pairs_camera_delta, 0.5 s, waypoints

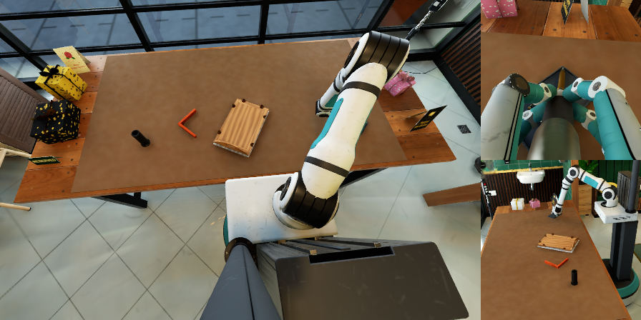R 600 -221 928, 87 8 49, -29 88 38, 20, tips 0 -22 144, 17 -7 141, 10 12 140, -11 13 142, -19 -7 143. Base. Camera 836, 0 -38 -93

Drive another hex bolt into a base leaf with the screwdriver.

position x=+4 y=+0 z=+2 rotation rx=-1.3 ry=-0.1 rz=+0.2 grip=-15 thumb thumb_x=-1 thumb_y=+19 thumb_z=-11 index index_x=-24 index_y=+6 index_z=-18 middle middle_x=-12 middle_y=-16 middle_z=-14 ring ring_x=+12 ring_y=-18 ring_z=-14 little little_x=+27 little_y=+5 little_z=-19 | base forward=+0 left=+0 turn_left=+0.0
